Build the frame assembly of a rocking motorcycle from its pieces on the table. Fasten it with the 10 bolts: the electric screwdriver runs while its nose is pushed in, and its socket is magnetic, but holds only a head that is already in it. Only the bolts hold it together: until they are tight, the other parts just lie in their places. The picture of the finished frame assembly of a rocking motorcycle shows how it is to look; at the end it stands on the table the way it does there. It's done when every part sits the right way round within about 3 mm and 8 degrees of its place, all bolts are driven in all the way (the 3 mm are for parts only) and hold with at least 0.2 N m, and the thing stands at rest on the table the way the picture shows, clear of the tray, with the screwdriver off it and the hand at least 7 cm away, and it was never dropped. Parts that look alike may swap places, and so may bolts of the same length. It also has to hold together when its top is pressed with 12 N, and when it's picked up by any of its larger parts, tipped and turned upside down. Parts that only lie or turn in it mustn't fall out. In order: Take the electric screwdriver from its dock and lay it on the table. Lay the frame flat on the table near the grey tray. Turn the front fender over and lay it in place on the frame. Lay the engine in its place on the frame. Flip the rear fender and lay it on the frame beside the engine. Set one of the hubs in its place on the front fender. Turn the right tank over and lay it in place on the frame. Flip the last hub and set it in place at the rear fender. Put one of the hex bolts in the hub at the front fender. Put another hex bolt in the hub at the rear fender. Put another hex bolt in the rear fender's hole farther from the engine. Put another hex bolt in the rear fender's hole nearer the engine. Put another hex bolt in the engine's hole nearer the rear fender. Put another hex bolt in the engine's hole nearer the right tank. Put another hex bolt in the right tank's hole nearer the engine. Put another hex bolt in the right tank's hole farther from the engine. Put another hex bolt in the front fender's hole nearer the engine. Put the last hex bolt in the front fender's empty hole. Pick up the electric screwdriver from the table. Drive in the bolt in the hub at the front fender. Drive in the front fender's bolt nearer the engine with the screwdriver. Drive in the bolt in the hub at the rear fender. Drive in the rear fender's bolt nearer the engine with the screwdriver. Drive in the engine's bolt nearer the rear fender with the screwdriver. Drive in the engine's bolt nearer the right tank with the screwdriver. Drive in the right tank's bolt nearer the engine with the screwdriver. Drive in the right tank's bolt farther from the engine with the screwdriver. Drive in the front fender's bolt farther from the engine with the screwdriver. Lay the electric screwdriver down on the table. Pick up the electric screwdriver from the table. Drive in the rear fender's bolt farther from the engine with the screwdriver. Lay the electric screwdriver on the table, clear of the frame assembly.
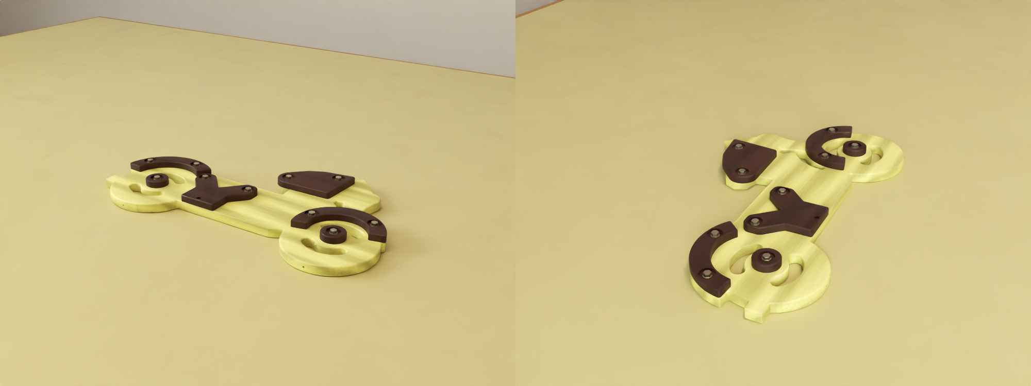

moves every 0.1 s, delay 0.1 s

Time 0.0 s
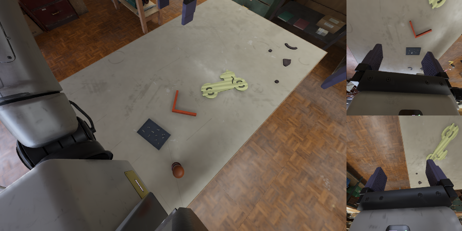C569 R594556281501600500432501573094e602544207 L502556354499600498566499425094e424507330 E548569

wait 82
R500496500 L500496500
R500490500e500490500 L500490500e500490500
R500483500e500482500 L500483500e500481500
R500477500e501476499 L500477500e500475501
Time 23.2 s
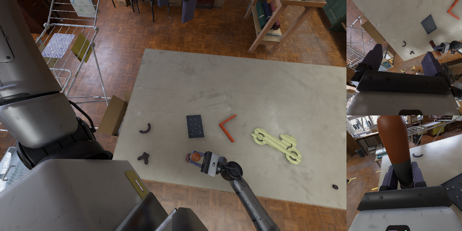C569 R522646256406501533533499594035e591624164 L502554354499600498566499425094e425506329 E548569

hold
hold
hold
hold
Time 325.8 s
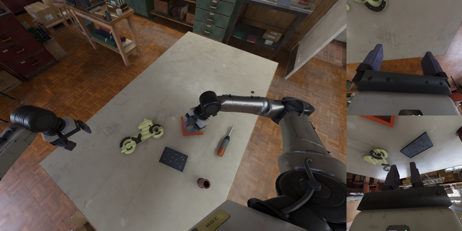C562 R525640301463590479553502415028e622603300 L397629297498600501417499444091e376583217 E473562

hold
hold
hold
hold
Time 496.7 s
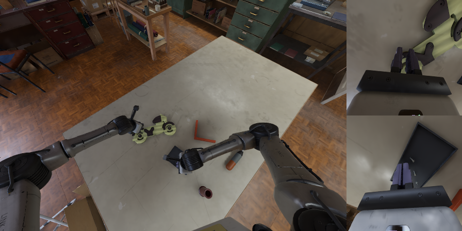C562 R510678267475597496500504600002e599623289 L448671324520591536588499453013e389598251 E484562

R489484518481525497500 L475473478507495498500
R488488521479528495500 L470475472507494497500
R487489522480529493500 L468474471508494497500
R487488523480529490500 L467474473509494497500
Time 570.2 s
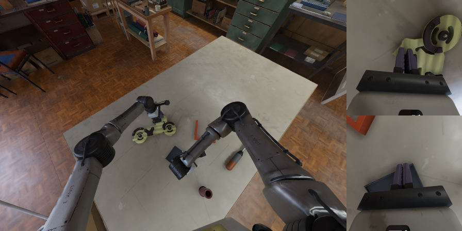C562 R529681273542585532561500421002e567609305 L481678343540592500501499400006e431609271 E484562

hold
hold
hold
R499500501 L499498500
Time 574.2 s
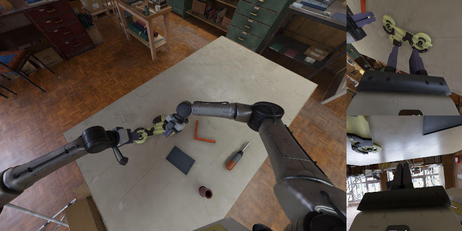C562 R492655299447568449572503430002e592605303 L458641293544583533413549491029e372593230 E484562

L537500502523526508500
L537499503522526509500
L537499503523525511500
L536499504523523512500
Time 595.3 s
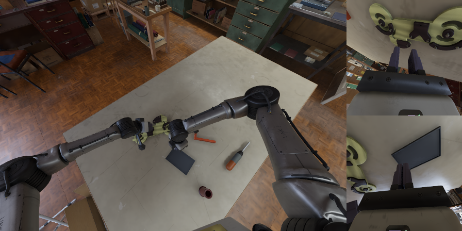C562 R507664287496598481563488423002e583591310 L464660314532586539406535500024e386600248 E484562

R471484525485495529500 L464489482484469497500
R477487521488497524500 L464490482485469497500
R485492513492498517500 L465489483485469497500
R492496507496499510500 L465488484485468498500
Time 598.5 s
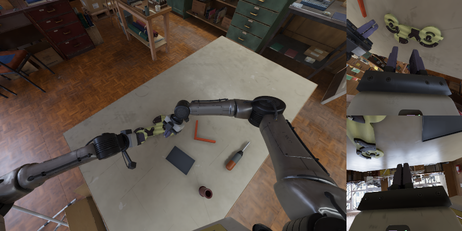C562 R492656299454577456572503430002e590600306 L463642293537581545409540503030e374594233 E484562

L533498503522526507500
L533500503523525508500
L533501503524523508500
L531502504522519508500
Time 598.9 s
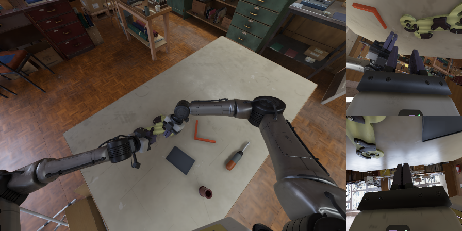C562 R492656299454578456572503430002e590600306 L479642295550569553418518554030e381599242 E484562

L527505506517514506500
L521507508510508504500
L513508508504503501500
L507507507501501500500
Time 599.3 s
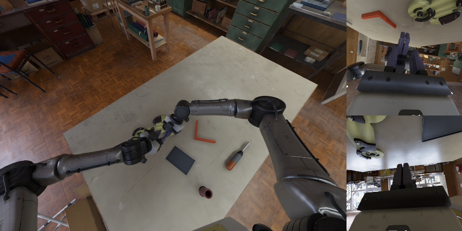C562 R492656299454578456572503430002e590600306 L489644297554561557428499569030e386602247 E484562

hold
hold
hold
hold
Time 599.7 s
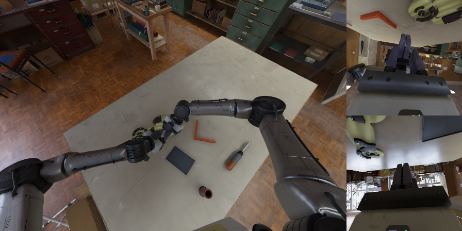C562 R492656299454578456572503430002e590600306 L490646299555561557429499570030e388603248 E484562

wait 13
L500500500500500500492
L501501501
L502503502500500501483
L504505503
L504505504501499501500
L502503503
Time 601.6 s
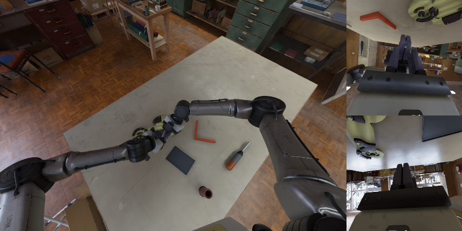C562 R492656299454578456572503430002e590600306 L491647300554561557429498570021e389604249 E484562

L501501501
R500500500 L500500501500500500487
hold
hold
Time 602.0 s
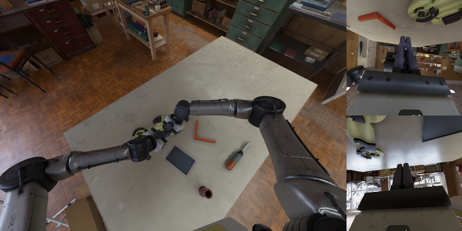C562 R492656299454578456572503430002e590600306 L492648300554561558428497569006e390605249 E484562

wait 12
R501500499500500500514
R500500499500500500508
hold
hold
L500500500
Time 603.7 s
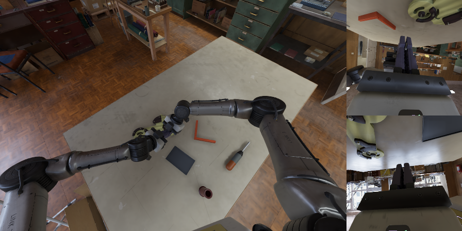C562 R492656299454578457571503430008e590600306 L492648300554561558428497569006e390605249 E484562

hold
R501499501
R503496504
R507493506 L501501501
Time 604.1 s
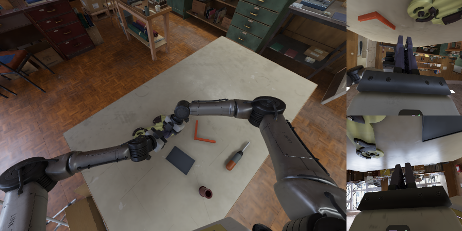C562 R492656299454577456571503430009e590600306 L492648300554561558428497569006e390605249 E484562

R516489507 L501503505500499500500
R525487505e523488497 L503507511500497500500
R536490497 L506513521499495500500
R543493489 L508519529499493500500
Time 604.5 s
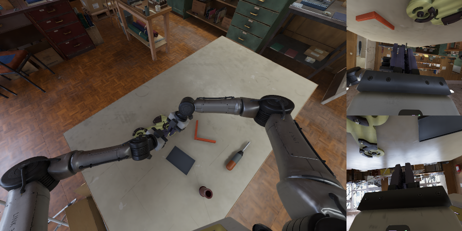C562 R499651301454578457571503430010e597596305 L493649303553561559427497568006e392606250 E484562

R545493484 L507525537499491500500
R545496486 L508525538500490500500
R545497487e539488478 L508524540500490500500
R544496487 L509523538500490500500
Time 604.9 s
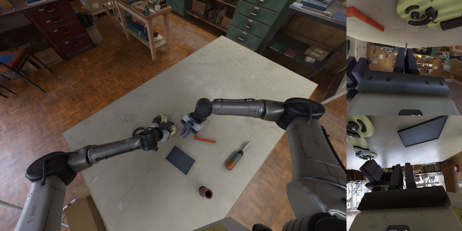C562 R517648296454578457571503430009e614592297 L496657317545562564419498559006e401611255 E484562

R544496487 L509522533501491500500
R543496486 L507522526501493500500
R540496486 L504519517500496499500
R534497488 L501516510500497499500
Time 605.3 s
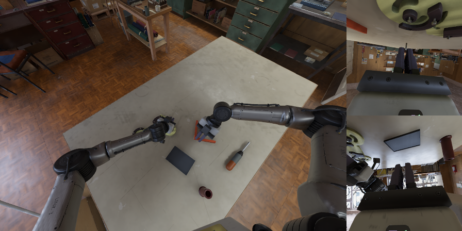C562 R536647290454578457571503430009e630588286 L500667331537561570413498549006e414618259 E484562

R524498492 L499513504
R514499496 L500510501
R506500499 L500506500
R502500500
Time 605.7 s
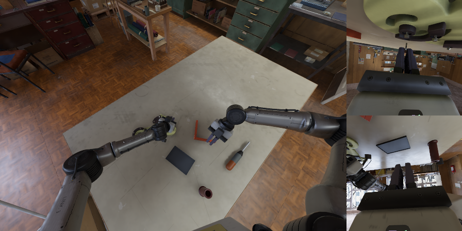C562 R548646287454577457571503430009e639584277 L500674334536561571411499546006e418621258 E484562

hold
hold
hold
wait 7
L500501500
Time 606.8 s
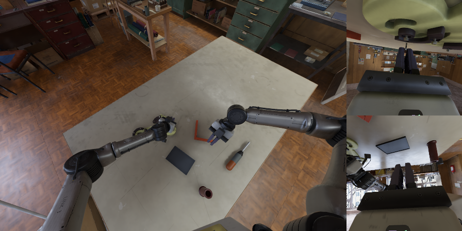C562 R548646287454578457571503430009e639584277 L500674334536561571411499546006e418621258 E484562

L500502499
L500502498
L501502498
L501502499
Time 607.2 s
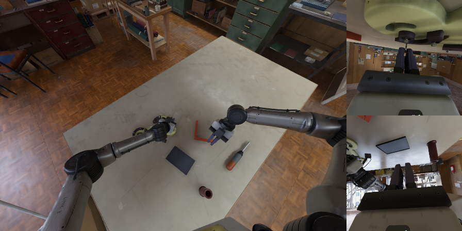C562 R548646287454578456571503430009e639584277 L500675333536561571411499546006e418622258 E484562

L501502500
L500502500
L500502500
L500502499
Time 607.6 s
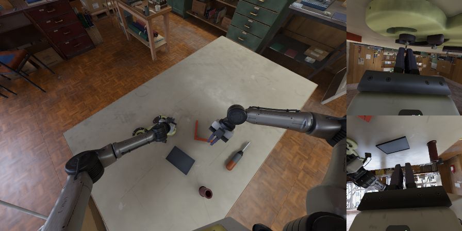C562 R548646287454578457571503430009e639584277 L500675333536561571411499546006e418622258 E484562

hold
hold
hold
hold
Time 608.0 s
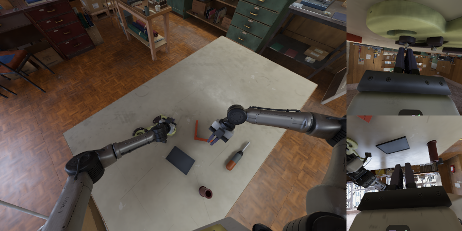C562 R548646287454578457571503430009e639584277 L500676333536561571411499546006e418623258 E484562

hold
hold
L500501500
L499502501
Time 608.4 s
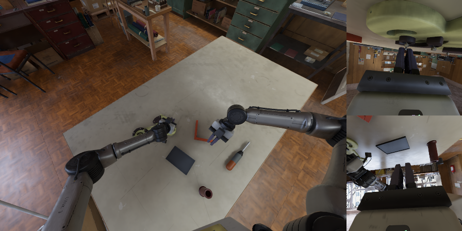C562 R548646287454578457571503430009e639584277 L500676333536561571411499546006e418623258 E484562

hold
L500501500
L500502500
L500502500
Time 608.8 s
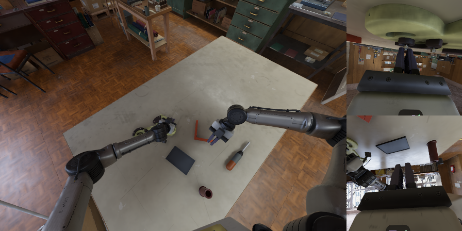C562 R548646287454578457571503430009e639584277 L500676333536561571411499546006e418623258 E484562

hold
hold
hold
hold
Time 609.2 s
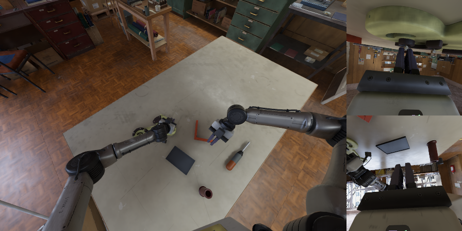C562 R548646287454578457571503430009e639584277 L500676333536561571411499546006e418623258 E484562

hold
hold
hold
hold
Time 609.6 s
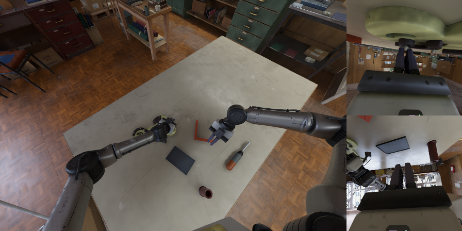C562 R548646287454578457571503430009e639584277 L500676333536561571411499546006e418623258 E484562

hold
hold
hold
hold
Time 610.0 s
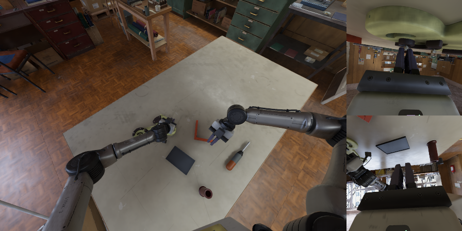C562 R548646287454578457571503430009e639584277 L500676333536561571411499546006e418623258 E484562

hold
hold
hold
hold
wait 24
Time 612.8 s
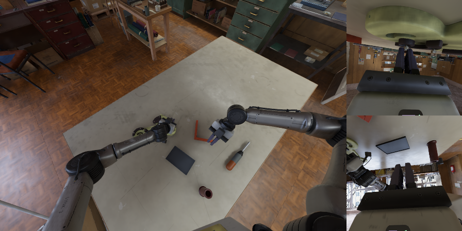C562 R548646287454578457571503430009e639584277 L500676333536561571411499546006e418623258 E484562

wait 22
R500500500500500500504 L500502500500500501515
R496502502501500499500 L500502500500500501507
R491504506502500498500 L500501500500500500500
R481509511504500495500 L499497500e499502499
R473514516506501493500e472508528 L499491500500500500508
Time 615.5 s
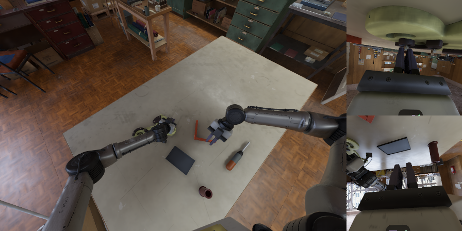C562 R545647289456579458571503430013e635586281 L500676333536561571411498546007e418623257 E484562

R466517520508501491500 L492483497496499501500
R463518524510501490504 L483478493492498502503
R461520525510501490500 L470484487485496503500
R460520524510502490500 L458496480479494505500
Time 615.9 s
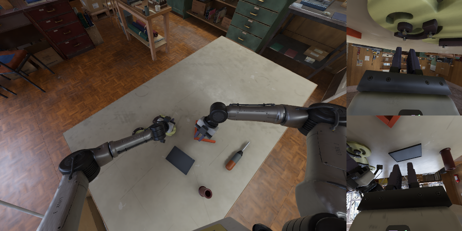C562 R533654296466588467571501430017e623589292 L497670331534565568411500545016e414618259 E484562

R461520523510502489500 L452503477476493506500
R462519523511501489500e448506525 L451506476475492507500e476477497
R463519523511501490500 L451506476475492508500
R463518524510502490500 L451506475475492509505
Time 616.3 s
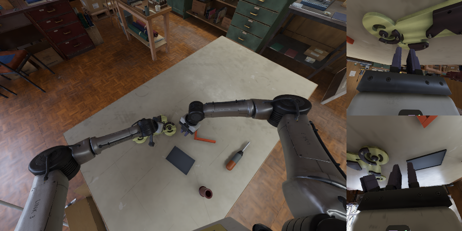C562 R514664308481597483570501428017e596594306 L475670321520588542406506533016e400604258 E484562

R464518522510502490500 L452504476476491509500
R465517521509501491500 L453503477477491509500
R473517516507501493500 L460506481481493508500
R482517511505501495500 L469509485486494506500
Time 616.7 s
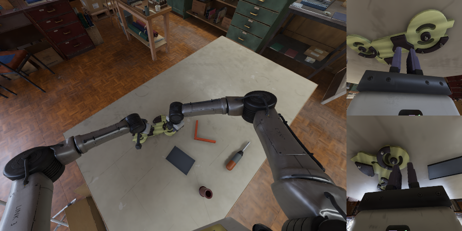C562 R499671317495600496568501427017e575597309 L456672311505599512402502520021e394599256 E484562

R492516506503500497500 L483512491492496504497
R498513502 L494513496496499502500
R500508500501500500500 L499509499
R501503500
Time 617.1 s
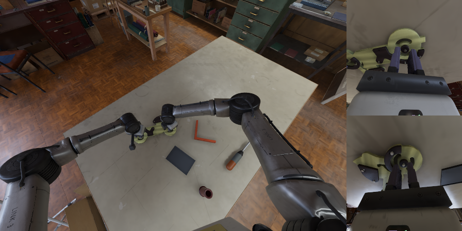C562 R496677319498600500568501427017e570600309 L449677308500600501401499515020e394600255 E484562

hold
hold
hold
hold
hold
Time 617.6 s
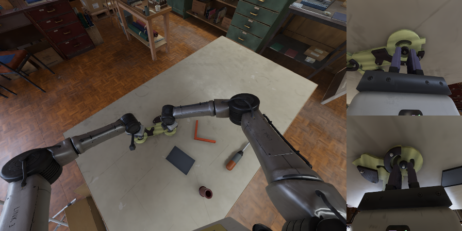C562 R496678319498600500568501427017e570600309 L449677308500600502401499515018e394600255 E484562

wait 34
R500500500500500500483 L500500500500500500482
hold
hold
hold
hold
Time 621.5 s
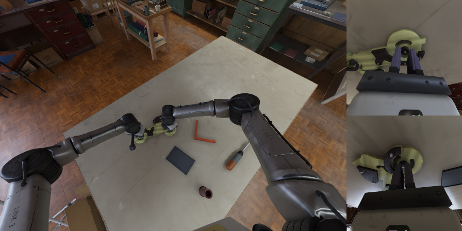C562 R496678319498600500568501427002e570600309 L449677308500600502401499515013e394600255 E484562

hold
hold
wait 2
R500502501 L500502501
R500504502 L499504501501500500500
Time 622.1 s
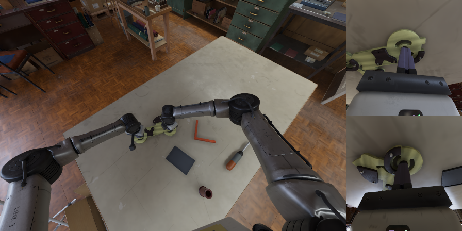C562 R496678319498600500568501427000e570600309 L449677308500600502401499515000e394600255 E484562

R500504502 L499505501
R500503501 L499504500
R500503500
L500502499
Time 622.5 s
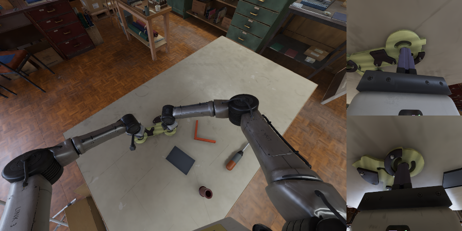C562 R496679320498600500568501427000e570601309 L449679308500600502401499515000e394601255 E484562

R500502499
R501502498
Re500498501 L500503499
hold
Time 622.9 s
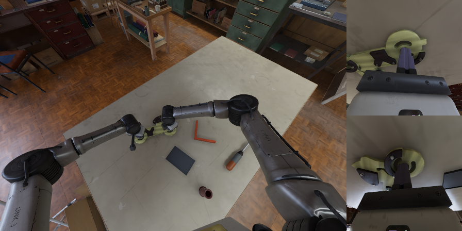C562 R496680320498600500568502427000e570601308 L449679308500600503401499515000e394601255 E484562

hold
hold
hold
hold
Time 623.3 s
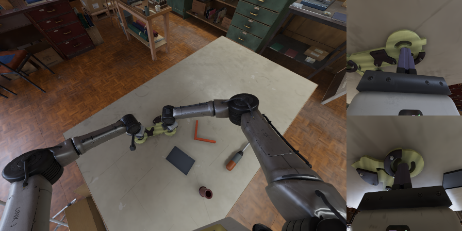C562 R496679320498600501568502427000e570600309 L449679308500600503401499515000e394601255 E484562

L499503498
hold
hold
L500503497
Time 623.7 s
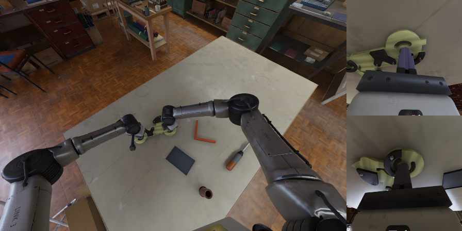C562 R496679320498600501568502427000e570600309 L449679308500600503401499515000e394601255 E484562

hold
L501502498
L501502499
L501502500
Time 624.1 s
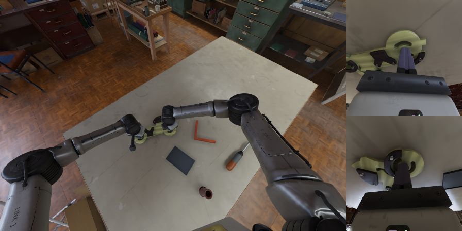C562 R496679320498600501568502427000e570600309 L449679308500600503401499515000e394601255 E484562

hold
L500502500
L499502500
L498502499
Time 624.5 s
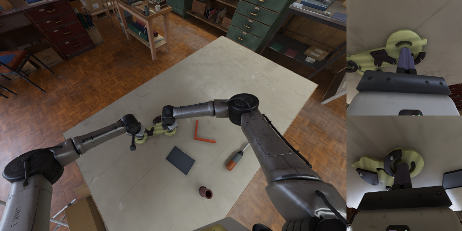C562 R496679320498600501568502427000e570600309 L449679308500600503401499515000e395601255 E484562

hold
L499502498
hold
L500503498
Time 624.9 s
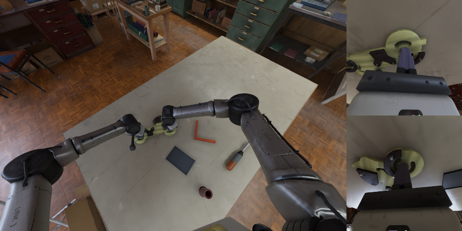C562 R496679320498600501568502427000e570600309 L448679308500600503401499515000e394601255 E484562

hold
hold
hold
hold
hold
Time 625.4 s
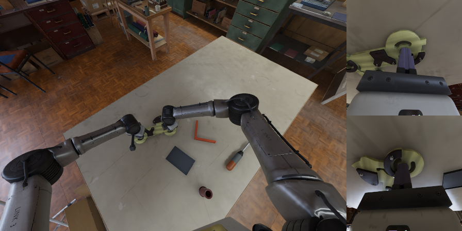C562 R496679320498600501568502427000e570600309 L449679308500600503401499515000e394601255 E484562

hold
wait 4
R500500499 L500501499
R500494499 L500495499
R499487500 L500488500
